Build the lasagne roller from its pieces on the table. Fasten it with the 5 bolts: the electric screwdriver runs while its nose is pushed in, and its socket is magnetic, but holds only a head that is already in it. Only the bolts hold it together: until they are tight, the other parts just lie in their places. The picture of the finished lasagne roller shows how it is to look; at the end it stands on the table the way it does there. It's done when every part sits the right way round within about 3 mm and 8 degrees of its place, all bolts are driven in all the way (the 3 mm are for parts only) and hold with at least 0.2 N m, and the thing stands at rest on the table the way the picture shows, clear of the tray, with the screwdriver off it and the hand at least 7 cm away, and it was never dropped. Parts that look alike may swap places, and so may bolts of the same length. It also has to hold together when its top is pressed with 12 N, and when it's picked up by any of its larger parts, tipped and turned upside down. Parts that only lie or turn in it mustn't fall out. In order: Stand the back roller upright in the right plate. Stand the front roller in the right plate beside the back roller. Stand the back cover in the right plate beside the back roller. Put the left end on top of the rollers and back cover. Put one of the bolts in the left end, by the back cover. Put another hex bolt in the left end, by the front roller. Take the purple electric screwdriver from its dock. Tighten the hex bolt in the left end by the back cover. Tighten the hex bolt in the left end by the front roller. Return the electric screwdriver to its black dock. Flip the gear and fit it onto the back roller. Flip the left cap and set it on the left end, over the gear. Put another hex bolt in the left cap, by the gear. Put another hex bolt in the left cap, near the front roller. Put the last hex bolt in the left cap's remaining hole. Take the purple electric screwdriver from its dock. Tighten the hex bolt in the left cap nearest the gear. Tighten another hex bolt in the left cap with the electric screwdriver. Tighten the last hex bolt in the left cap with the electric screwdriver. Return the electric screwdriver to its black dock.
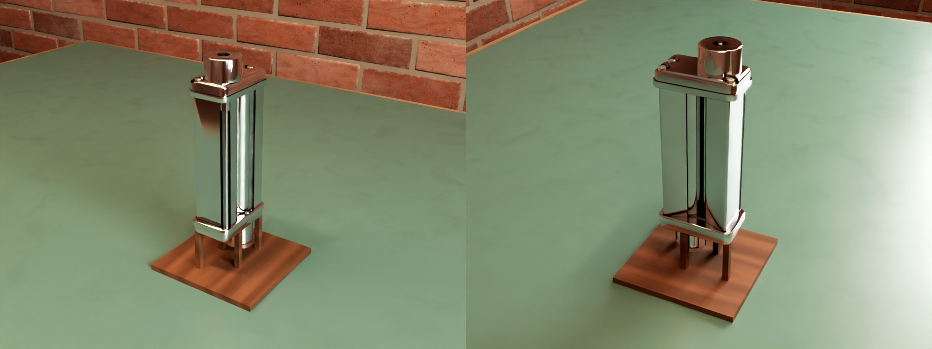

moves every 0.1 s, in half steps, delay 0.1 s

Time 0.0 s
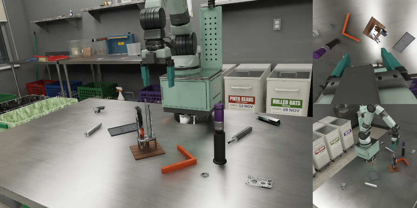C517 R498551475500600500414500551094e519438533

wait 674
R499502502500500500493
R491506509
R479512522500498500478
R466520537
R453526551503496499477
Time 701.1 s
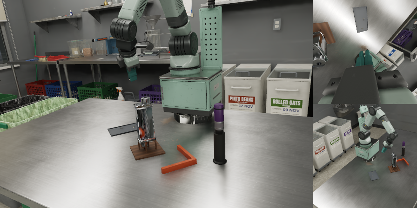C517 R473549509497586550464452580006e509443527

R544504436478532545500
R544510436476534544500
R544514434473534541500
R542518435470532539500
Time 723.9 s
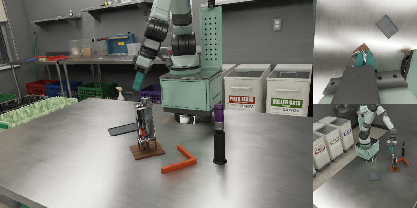C517 R474554489460591510517497599012e525440528

R422496572501468487500
R425502576501468487500
R430514578501468487500
R440526576501470487500
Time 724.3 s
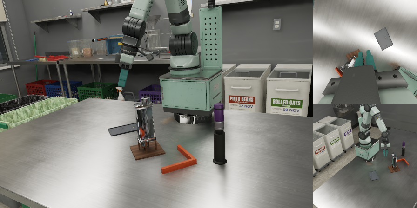C517 R458554505468595502493496600012e516437539

R450544574501472487500
R462564571500474489500
R473582565500478491500
R481590557499482493500
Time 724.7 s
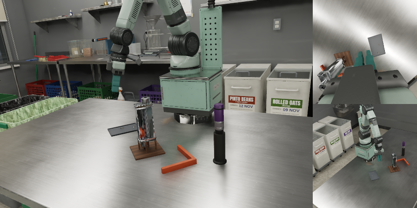C517 R448565520476597497474497596012e503439544

R486598555501484494500
R491598551501484494500
R493596550501486494500
R496594549500486496500
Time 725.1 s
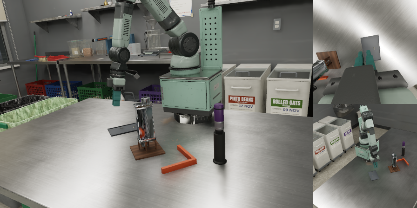C517 R446585531482598494462499593012e483449544

R496588544500486496500
R495576537500488496500
R493566530502492496500
R496558518
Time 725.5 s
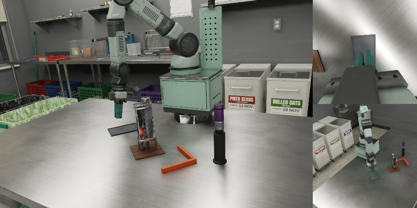C517 R445603540486599492454500589012e466463545

R498548505
R498536499500500500500
R498524499e488524482
R498518499
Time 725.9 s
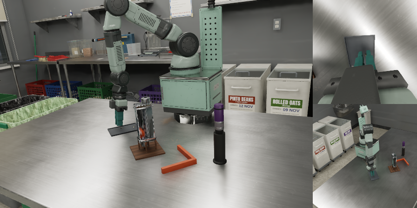C517 R444612541486599493453500588012e459472542

R500512500
hold
hold
hold
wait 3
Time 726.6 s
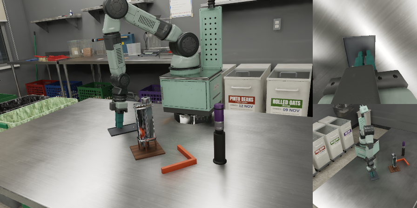C517 R444614541486599493453500588012e458475540

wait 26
R500504500
R500506500
R500508500
R500508500
R500506500
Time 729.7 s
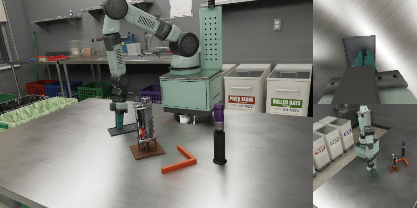C517 R444615541486599493453500588012e458476540

R500506500
hold
R500504500
R500504500
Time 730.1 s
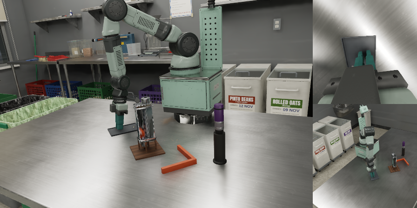C517 R444616541486599493453500588012e457477539

R500506500
hold
R500500500
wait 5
R500500500500500500488
hold
hold
